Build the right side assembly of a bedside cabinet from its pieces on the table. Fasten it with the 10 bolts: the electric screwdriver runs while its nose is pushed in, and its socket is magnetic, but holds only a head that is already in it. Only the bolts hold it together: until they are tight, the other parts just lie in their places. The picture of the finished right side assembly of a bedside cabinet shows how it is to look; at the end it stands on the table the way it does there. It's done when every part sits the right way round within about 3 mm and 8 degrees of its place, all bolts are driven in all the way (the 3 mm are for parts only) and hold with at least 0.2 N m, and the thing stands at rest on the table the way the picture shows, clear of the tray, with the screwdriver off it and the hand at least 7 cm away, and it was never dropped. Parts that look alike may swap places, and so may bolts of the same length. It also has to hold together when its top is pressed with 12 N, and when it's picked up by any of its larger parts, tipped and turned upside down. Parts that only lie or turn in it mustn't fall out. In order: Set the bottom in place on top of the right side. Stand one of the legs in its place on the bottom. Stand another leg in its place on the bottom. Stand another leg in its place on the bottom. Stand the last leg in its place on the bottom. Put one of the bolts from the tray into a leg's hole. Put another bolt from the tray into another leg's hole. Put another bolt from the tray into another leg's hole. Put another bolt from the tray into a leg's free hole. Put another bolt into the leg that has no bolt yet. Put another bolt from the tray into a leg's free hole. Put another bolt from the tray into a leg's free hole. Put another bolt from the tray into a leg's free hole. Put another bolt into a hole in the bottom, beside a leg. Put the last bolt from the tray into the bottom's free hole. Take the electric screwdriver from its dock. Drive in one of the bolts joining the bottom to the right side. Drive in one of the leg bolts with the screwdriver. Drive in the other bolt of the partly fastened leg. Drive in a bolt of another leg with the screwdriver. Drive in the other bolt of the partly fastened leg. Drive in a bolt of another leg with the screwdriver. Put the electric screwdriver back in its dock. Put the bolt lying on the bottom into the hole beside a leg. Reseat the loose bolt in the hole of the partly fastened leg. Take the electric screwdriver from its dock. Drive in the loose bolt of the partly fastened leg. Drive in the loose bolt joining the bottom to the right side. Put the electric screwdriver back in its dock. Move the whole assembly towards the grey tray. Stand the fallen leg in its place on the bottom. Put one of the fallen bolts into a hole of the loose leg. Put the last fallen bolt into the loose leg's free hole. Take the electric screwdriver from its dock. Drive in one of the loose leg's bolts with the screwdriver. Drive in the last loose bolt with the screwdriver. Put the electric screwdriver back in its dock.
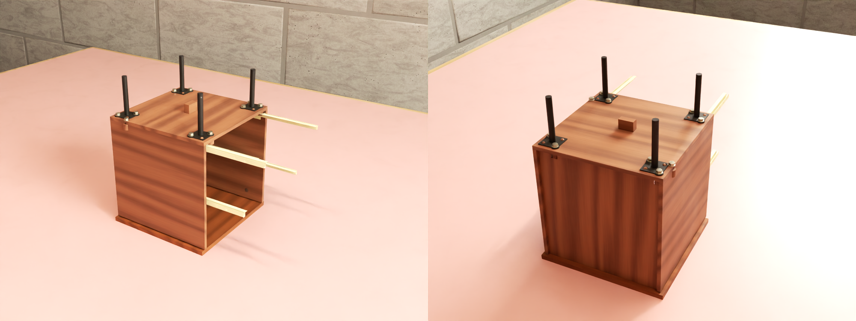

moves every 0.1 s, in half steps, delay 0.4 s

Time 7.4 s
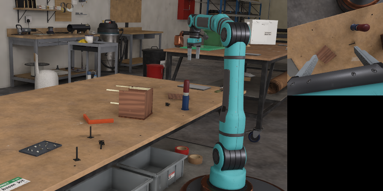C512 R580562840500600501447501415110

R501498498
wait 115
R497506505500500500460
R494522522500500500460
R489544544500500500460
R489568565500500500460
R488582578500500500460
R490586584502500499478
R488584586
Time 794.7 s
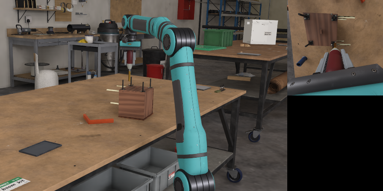C512 R483566778501600501400501509035

R468504498496500464500
R470504498496500464500
R473506499497500468500
R482504501498500476500
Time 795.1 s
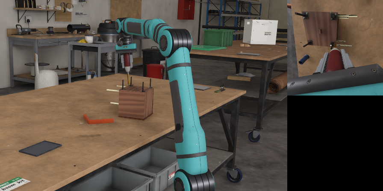C512 R480569778513599500401513509035

R487502499500500484500
hold
hold
hold
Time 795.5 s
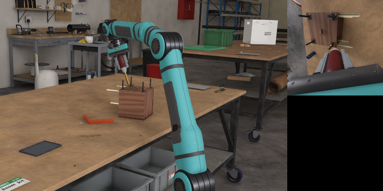C512 R475571778534594498406534508035

hold
R499496498
hold
hold
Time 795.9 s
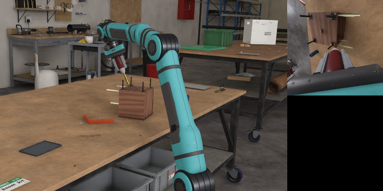C512 R473572779540591497409541508035

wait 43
R501492496
R500492494498500499500
hold
R501498496
R501500498496492501500
R501500498494482502500
R501500498488472501500
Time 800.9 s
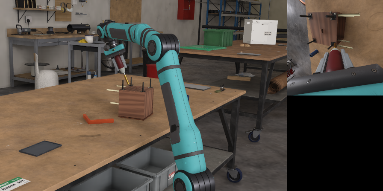C512 R473572779540591497409541508035

R501500498484464502500
R503500497482460503500
R505500496483458507500
R505500496483462507500
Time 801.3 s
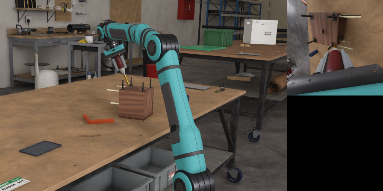C512 R473572778541591496409541503035

R507500496488474508500
R508500498498498509500
R508500498509522510500
R507498496514538507500
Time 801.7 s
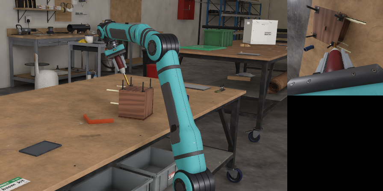C512 R473572778540592497410539479035

R505498496515544502500
R503500497515546500500
R501498498516544500500
R501498496516544500500
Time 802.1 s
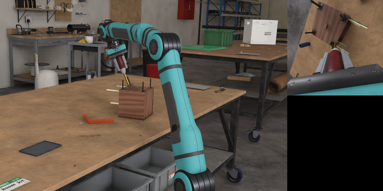C512 R474572779536593498410534472035

R501498496516544498500
R501498496516544498500
R503498497516544498500
R503498497516544500500
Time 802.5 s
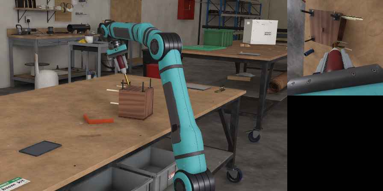C512 R475572778534594497406534499035

R503498497515544500500
R503498497515542500500
R503498497512536499500
R505496495507516502500
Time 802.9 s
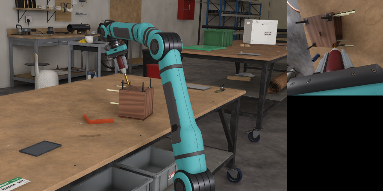C512 R475572778535594497410534527035

R507494496500496508500
R509494495495480512500
R511492495493476514500
R511492495493474514500
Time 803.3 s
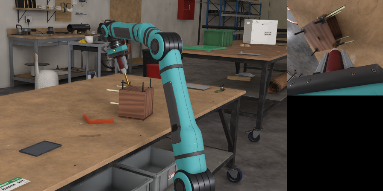C512 R475572778534594497420530552035

R514490496496476516500
R515490496496478516500
R515490496496478518500
R515492496496476518500
